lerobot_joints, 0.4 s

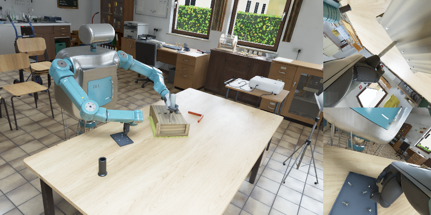R joints 61 4 -76 64 95 -90 -81, 351 16 22, -21 -14 -97, -76 64 8, 3, tips 17 34 107, 18 60 108, 6 43 74. L joints 56 54 -61 112 15 -44 -35, 618 254 207, 87 39 -29, -31 90 30, 0, tips 37 -65 102, 19 -34 72, 5 -34 71. Torso joints 290. Base. Camera 1308 -997 841, -51 76 -40, 80 59 10
{"right_j1.pos": 61.1, "right_j2.pos": 3.8, "right_j3.pos": -76.2, "right_j4.pos": 63.7, "right_j5.pos": 95.1, "right_j6.pos": -90.3, "right_j7.pos": -80.5, "right_grip.pos": 3, "right_thumb_x.pos": 17.4, "right_thumb_y.pos": 33.8, "right_thumb_z.pos": 106.6, "right_index_x.pos": 18.1, "right_index_y.pos": 60.1, "right_index_z.pos": 107.7, "right_middle_x.pos": 6.4, "right_middle_y.pos": 43.5, "right_middle_z.pos": 74.3, "left_j1.pos": 56.4, "left_j2.pos": 54.2, "left_j3.pos": -61.4, "left_j4.pos": 112.0, "left_j5.pos": 14.7, "left_j6.pos": -44.0, "left_j7.pos": -35.3, "left_grip.pos": 0, "left_thumb_x.pos": 36.8, "left_thumb_y.pos": -65.2, "left_thumb_z.pos": 101.7, "left_index_x.pos": 19.5, "left_index_y.pos": -34.2, "left_index_z.pos": 72.5, "left_middle_x.pos": 5.3, "left_middle_y.pos": -34.1, "left_middle_z.pos": 71.2, "t1.pos": 290.2, "forward.pos": 0.0, "left.pos": 0.0, "turn_left.pos": 0.0}

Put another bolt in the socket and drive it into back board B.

{"right_j1.pos": 61.2, "right_j2.pos": 3.7, "right_j3.pos": -76.2, "right_j4.pos": 63.5, "right_j5.pos": 95.2, "right_j6.pos": -90.4, "right_j7.pos": -80.6, "right_grip.pos": 3, "right_thumb_x.pos": 17.4, "right_thumb_y.pos": 33.8, "right_thumb_z.pos": 106.6, "right_index_x.pos": 18.3, "right_index_y.pos": 60.3, "right_index_z.pos": 108.4, "right_middle_x.pos": 6.3, "right_middle_y.pos": 43.7, "right_middle_z.pos": 73.7, "left_j1.pos": 55.7, "left_j2.pos": 53.8, "left_j3.pos": -61.6, "left_j4.pos": 111.7, "left_j5.pos": 13.3, "left_j6.pos": -43.9, "left_j7.pos": -35.1, "left_grip.pos": 0, "left_thumb_x.pos": 34.6, "left_thumb_y.pos": -69.3, "left_thumb_z.pos": 99.5, "left_index_x.pos": 22.2, "left_index_y.pos": -43.2, "left_index_z.pos": 54.6, "left_middle_x.pos": 7.3, "left_middle_y.pos": -43.1, "left_middle_z.pos": 54.2, "t1.pos": 290.0, "forward.pos": 0.0, "left.pos": -0.2, "turn_left.pos": 0.0}
